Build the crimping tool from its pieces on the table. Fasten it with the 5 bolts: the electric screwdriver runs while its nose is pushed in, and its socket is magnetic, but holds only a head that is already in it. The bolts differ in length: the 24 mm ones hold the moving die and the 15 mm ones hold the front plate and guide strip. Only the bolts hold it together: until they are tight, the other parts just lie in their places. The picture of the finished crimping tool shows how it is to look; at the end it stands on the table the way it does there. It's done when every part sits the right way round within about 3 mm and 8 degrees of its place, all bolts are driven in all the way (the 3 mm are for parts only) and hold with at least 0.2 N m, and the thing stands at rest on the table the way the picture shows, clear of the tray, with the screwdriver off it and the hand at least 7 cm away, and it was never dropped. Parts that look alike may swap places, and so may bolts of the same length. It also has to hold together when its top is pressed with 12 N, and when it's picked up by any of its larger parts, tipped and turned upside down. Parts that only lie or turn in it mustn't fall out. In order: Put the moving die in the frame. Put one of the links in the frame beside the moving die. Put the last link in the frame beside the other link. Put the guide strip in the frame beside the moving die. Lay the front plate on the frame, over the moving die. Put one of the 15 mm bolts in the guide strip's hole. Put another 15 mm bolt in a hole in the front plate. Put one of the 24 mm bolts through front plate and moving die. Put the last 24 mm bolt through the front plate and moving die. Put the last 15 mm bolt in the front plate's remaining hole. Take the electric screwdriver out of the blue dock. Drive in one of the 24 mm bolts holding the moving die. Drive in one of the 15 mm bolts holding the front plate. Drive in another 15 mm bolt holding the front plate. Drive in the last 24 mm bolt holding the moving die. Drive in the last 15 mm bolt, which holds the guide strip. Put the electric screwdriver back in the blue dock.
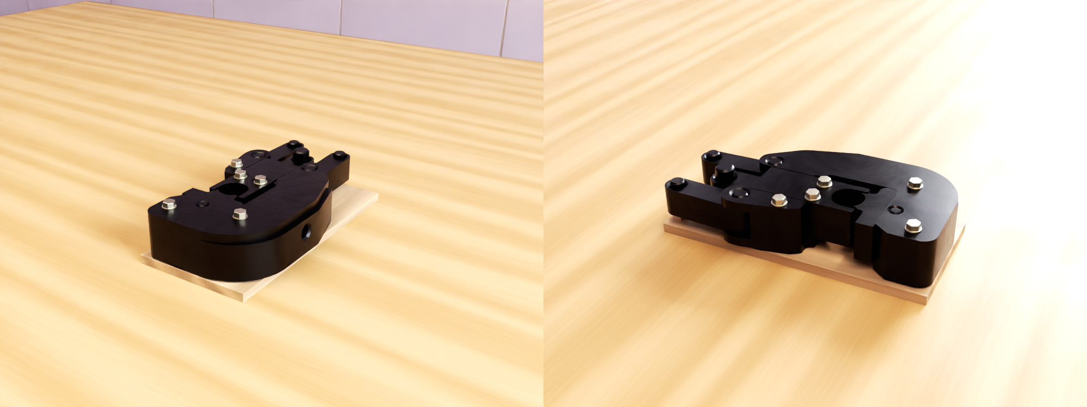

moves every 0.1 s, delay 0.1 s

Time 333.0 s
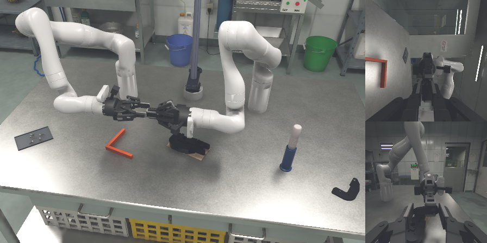C540 R471691497599502487487500401049e366621533 L474691492401498513502400500016e549616500

R500500500500500500490
R500500500500500500490
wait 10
L500500500500500500515
hold
hold
hold
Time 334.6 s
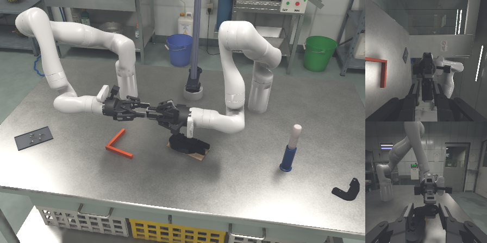C540 R471691496599502487487500401049e366621534 L474691492401498513502400500031e549616500

hold
L502500500
L504500499
L510499498
L515499497
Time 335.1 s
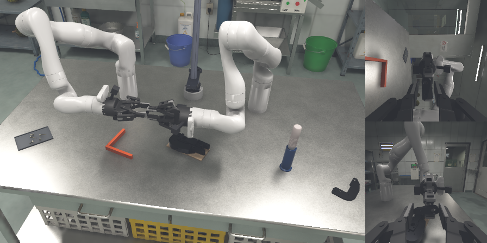C540 R471691496599502487487500401049e366621533 L475691492401498513502400500032e550616500

L519499497e507500496
L519500497
L516500497
L512501498
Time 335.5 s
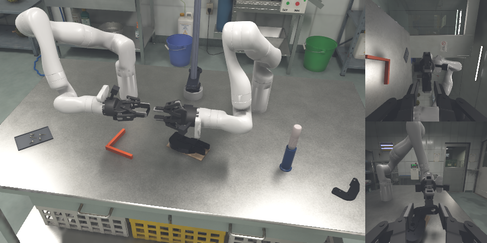C540 R471691497599502487487500401049e366621534 L482691491401498513502400500032e553616498

L506501500
hold
L500499500
hold
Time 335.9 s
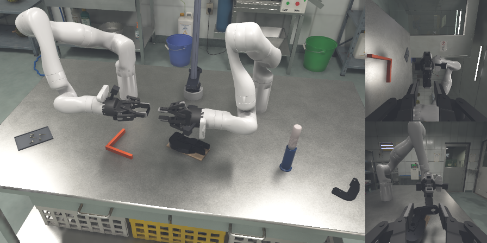C540 R471691496599502487487500401049e366621533 L485691491401498513502400500032e554616497

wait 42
L501500500
L506500499
L513501498e513498494
R502501500499500502500 L523499493500500499500e526494491
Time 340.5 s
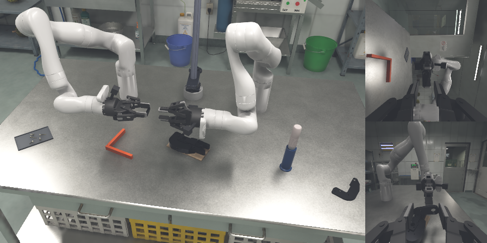C540 R471691496599502487487500401049e366621533 L486691491401498513502400500032e556616496

R504503501498500504500 L530495489499500497500
R508505502496499508500 L538490480497500495500
R512508502494499511500 L541487475496501493500
R516510503492499515500 L541483468495501491500
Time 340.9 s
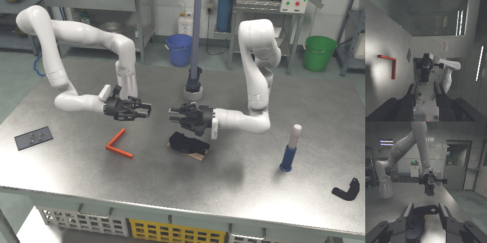C540 R473693497599509487488494401049e370616534 L499688485401503513498400502032e568609496

R518512504491499517500 L538480466495501489500
R518512504490498518500 L538479463494501488500
R518512504490497518500 L540481463494501488540
R518512505491496519500 L542484464494501487540e512487510
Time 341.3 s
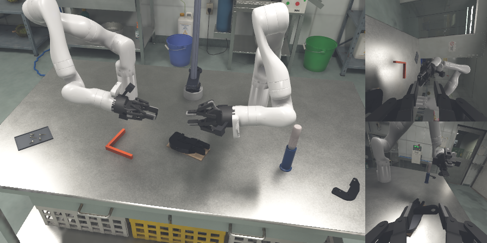C540 R480699498595529487493478403049e381604536 L516680471403519513482402510032e577600503

R519513504492495519500 L543486465493502487540
R519513504492495518500 L544489468493502487540
R518512504491494518500 L546492469493502487533
R517512505492493518500 L547494470493502486500
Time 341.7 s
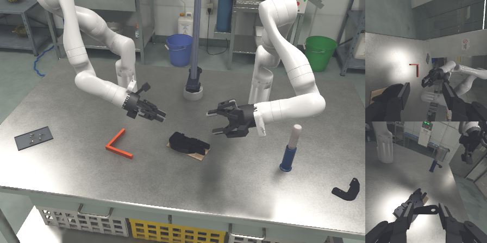C540 R487705500585551488507466406049e396594539 L534675458408538513465408519080e582597504

R518512505493493519500 L548496472493502486500e510504494
R518513504493493518500 L550499474494503486500
R517512504493492518500 L551503475494503486500
R516512504494491518500 L552506477494503485500
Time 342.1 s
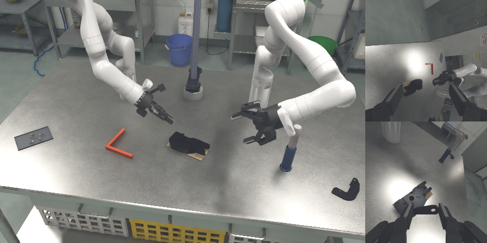C540 R494710502571570490527460412049e413586542 L555674447418557512448419528085e587599501

R518511504494491518500 L552508480494504485500e511510489
R519512504495490518500 L553512483494504485500
R519513504495490518500 L553516486494504486500
R518512503496490518500 L553519488494504486500
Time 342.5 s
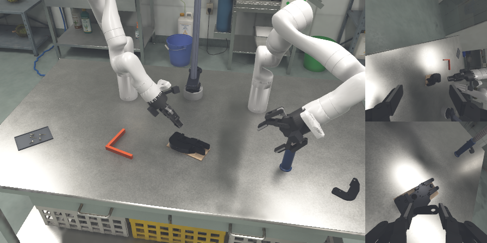C540 R501715503553584493548462421049e433582545 L578678439433574510434435538085e593602497

R518512504497489518500 L553522491495504486500e506510491
R517511504497489518500 L552524494495504486500
R517512505498489518500 L551526496495504486500
R517513505499488518500 L550529498496504486500
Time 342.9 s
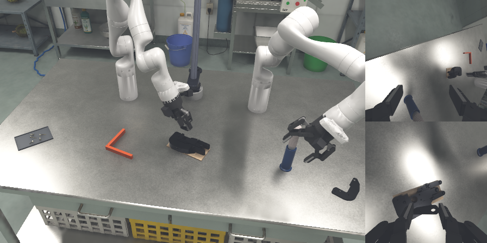C540 R508720504533594495568473432049e455583549 L600687436449586508425452546085e596606494

R517514504499488518500 L549530500496504486500
R516515504500489517500 L549532502496504487500e499507494
R514516504501490515500 L547532503497504487500
R511517503501492512500e538519499 L546534506497504487500
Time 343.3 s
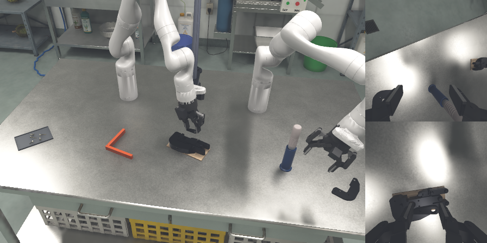C540 R515725506510599497582490444049e474589550 L620700437466594505421469552085e597609491

R508517503501494509500 L544534507497504488500
R505515502501496505500 L544536510497504488500
R502512501500498502500 L543537510498504488500e497509493
R500506500 L541536510498504489500
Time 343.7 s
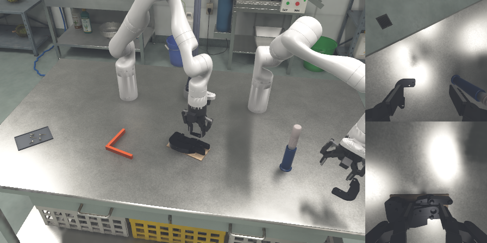C540 R517731506500600498587500451049e483595549 L639714441483598504420484558085e598612489

L537537509498503490500
L530534507498502491500
L521529505499502493500e497512492
R500500500 L511521503499501496500
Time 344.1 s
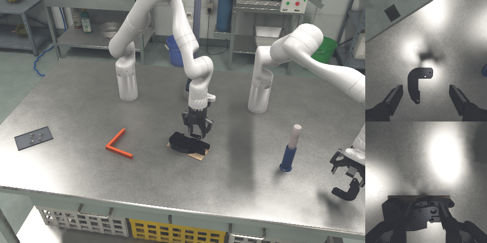C540 R517732507500600498587499451049e483595549 L654729444496600502421495561085e599618486

L504514502
L501507500
hold
hold
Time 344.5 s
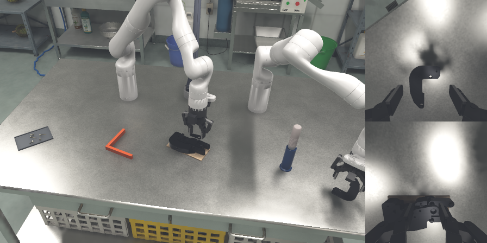C540 R517732507500600498587499451049e483595549 L656734445498600502422497562085e599619485

hold
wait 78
R500501500
R500504500
R500507501
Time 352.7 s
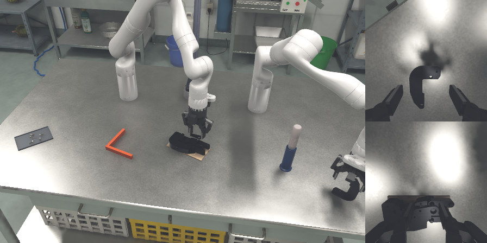C540 R517733506500600498587499451049e483595549 L656734445498600502421498562085e599619485

R499507501
R500505500
R500504499
R500503500
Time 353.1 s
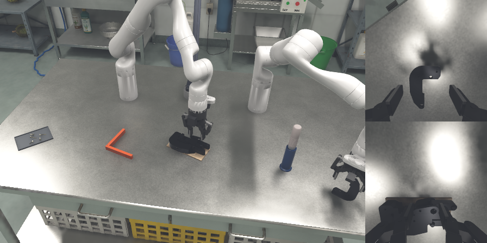C540 R517735507500600498587500451049e484596548 L656734445498600502421498562085e599619485

R499502500
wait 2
R500500500
R501501500
R501501499
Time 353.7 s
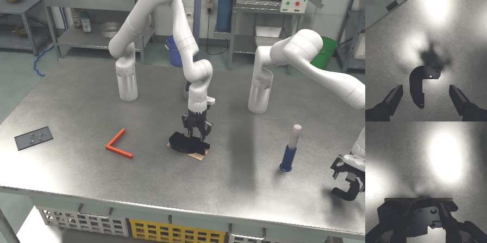C540 R517736507500600498587499451049e484597547 L656734445498600501421498562085e599619485

hold
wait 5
R500500499
R500502500
R500503500
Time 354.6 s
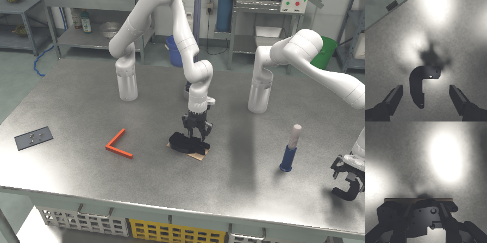C540 R517736507500600498587499451049e484597547 L656734445498600502421498562085e599619485

R500503500
R500502500
hold
hold
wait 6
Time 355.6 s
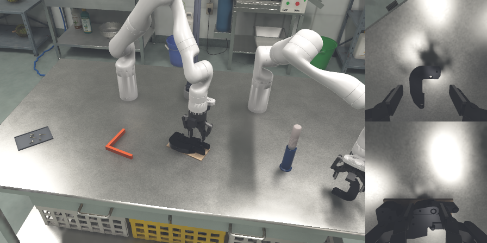C540 R517737507499600498587500451049e485597547 L656734445498600501421498562085e599619485

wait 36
R500502500500500500515
R500502500500500500506
hold
hold
R500499500
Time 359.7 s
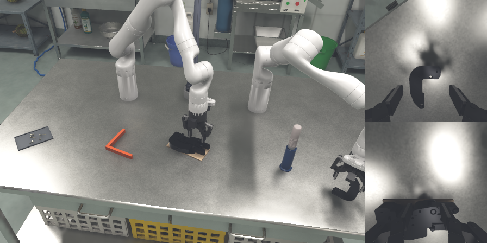C540 R517737507499600498587500451055e485598547 L656734445498600501421498562085e599619485

R500496500
R500492500
R499486500
R496483500
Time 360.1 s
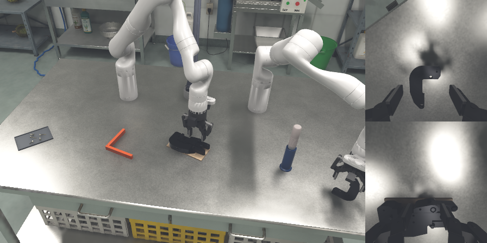C540 R517734507499600498587500451055e484596548 L656734445498600502421498562085e599619485

R489481500
R479481501
R468482501500501500500e479483510
R458484501
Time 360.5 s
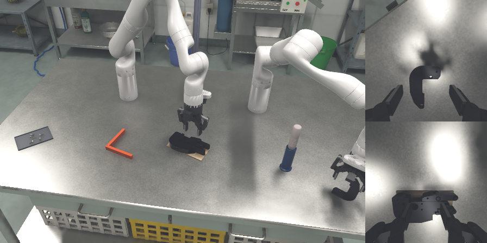C540 R509726507500600498587499451055e476590551 L656734445498600501421498562085e599619485

R450487501500501500500
R447489501499501501477
R446491501500502501500
R446492501
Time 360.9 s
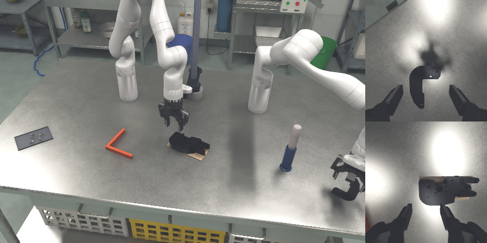C540 R488721507499600497586499449048e463583554 L656734445498600502421498562085e599619485

R445492501500501501500e473488510
R446492502499501501500
R446492501
R445493501500502500500
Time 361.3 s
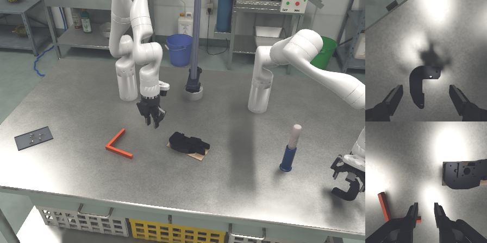C540 R465718507499600496585499448032e451578558 L656734445498600501421498562085e599619485

R446495502500502501500
R446497501
R446498501e482497504
R445498500499501501500
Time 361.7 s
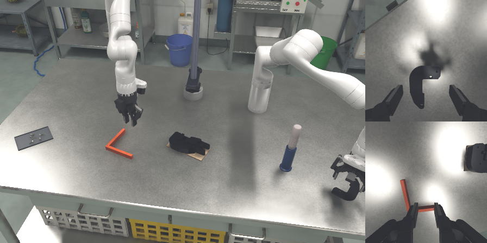C540 R442716507498600496585500447032e441576560 L656734445498600501421498562085e599619485

R446498501499502501500
R446499501
R445501501
R445503500500501500500
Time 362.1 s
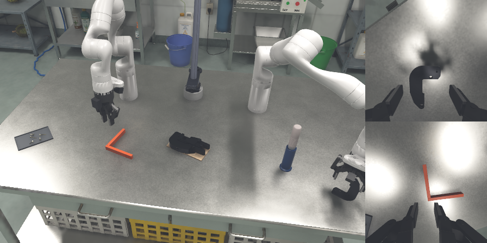C540 R419716507497600495584500445032e433575560 L656734445498600501421498562085e599619485

R445504500500502501500
R445504501499502501500e469504496
R446504502e460504499
R445505502499501501500e456506501
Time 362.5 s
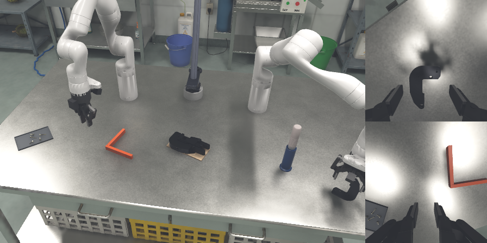C540 R396718507497600495583500444032e420577558 L656734445498600502421498562085e599619485

R446506501e456508501
R445508501499502500500e454510502
R446509500499502500500e452513504
R446510501e451515506
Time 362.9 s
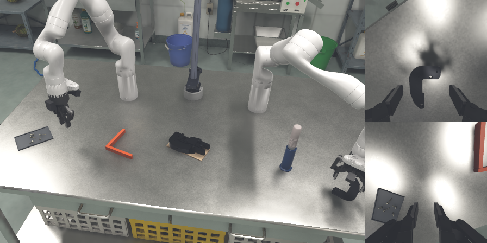C540 R374721507496600494581500442032e401581558 L656734445498600502421498562085e599619485

R446511500499501501500e450518509
R446512501e450520511
R449514501499502500500e450523512
R454514500e455524512
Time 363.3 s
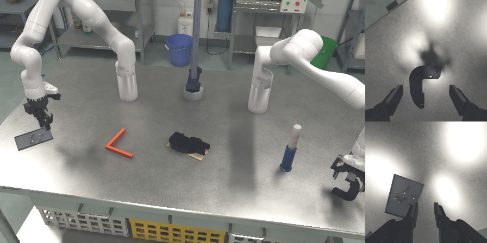C540 R352726507495600493581500441032e380590562 L656734445498600502421497562085e599619485

R463515500e463523510
R474514500e473518507
R485511500500501501500e483512504
R493508500
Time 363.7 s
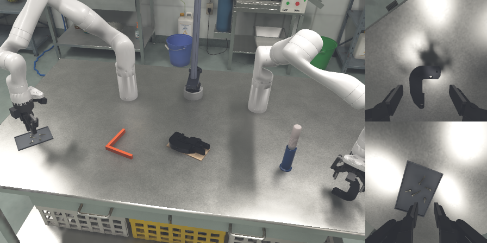C540 R340731507496600493580499440032e367598565 L656734445498600502421498562085e599619485

hold
hold
hold
hold
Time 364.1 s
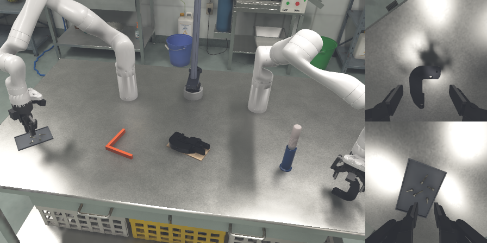C540 R339732507495600493580500440032e366598565 L656734445498600502421498562085e599619485

hold
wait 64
L500504500500501500500
L501509500
L502516501
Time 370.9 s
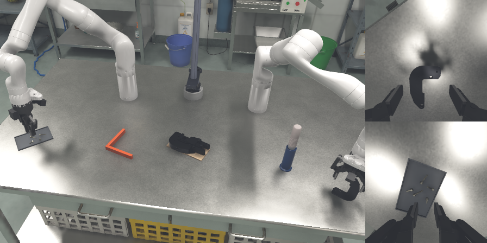C540 R339732507495600493580500440032e367598565 L656735445498600501422498563085e599620484

L503519501500501500500
L502520500
L501519500e500511494
L501513500
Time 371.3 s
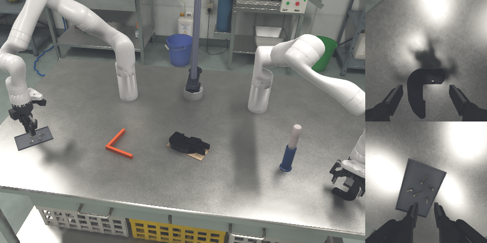C540 R339732507495600493580500440032e367598565 L657742445498600502423497563085e601624482

L500508501
L500502499
hold
L500500500500500499460
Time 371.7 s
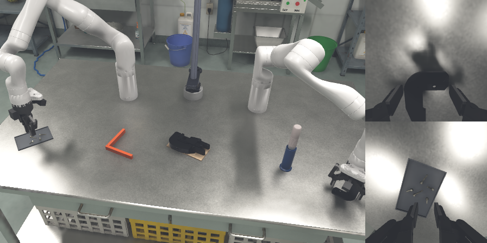C540 R339732507495600493580500440032e367598565 L657745445498600502423498563085e601625481

L500500500500500499460
L499500500500500500460
hold
L500500500500500500490
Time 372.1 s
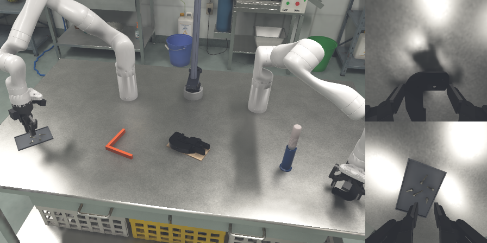C540 R339732507495600493580500440032e367598565 L657745445498600502423498563078e601625481

L500500500500500500490
L500500500500500500490
L500497500
L500494500
L500488499
L500482499
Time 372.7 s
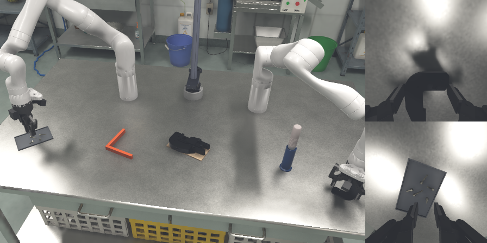C540 R339732507495600493580500440032e367598565 L657744445498600502423498563078e600624482

L500478499
L500479500
L500483500
L500489500
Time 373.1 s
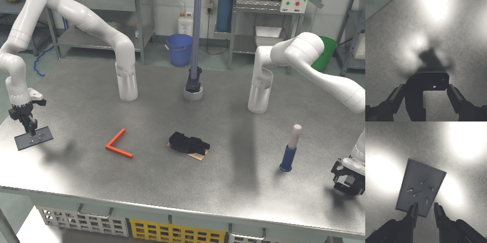C540 R339732507495600493580500440032e367598565 L657736445499600501423498563078e600620484

L500494500
hold
hold
hold
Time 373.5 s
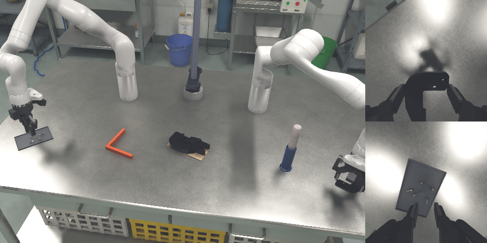C540 R339732507495600493580500440032e367598565 L657734445498600502423498563078e600619485

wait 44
L497497499500501500500
L491493499500502500500e491497502
L482486497500504500500
L474480495500506499500
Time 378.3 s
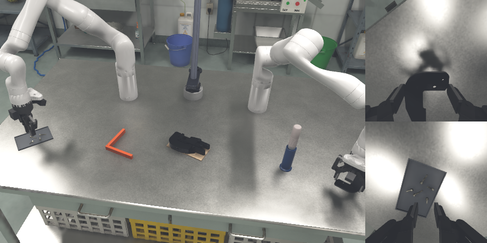C540 R339732507495600493580500440032e367598565 L654732444498600501424498565078e597617486

L466474494500508499500
L459470494500510500500
L456470495500510500500e471482517
L455471496501510500500
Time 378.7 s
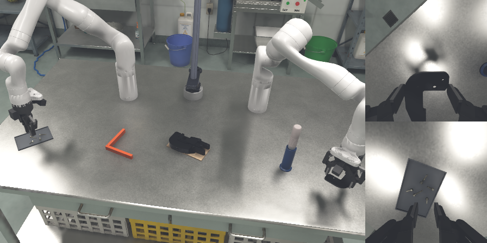C540 R339732507495600493580500440032e367598565 L640722442499600501432498574078e586609492

L453472497501511500500
L453472499500511500500
L451474500500511500500e474484521
L451477502500512500500
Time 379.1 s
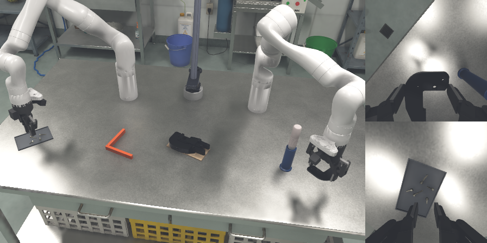C540 R339732507495600493580500440032e367598565 L621710441499600501444499583078e575602501

L450478503500512500500
L451480506501512500500e478488522
L449483509501513500500
L449485511500513500500
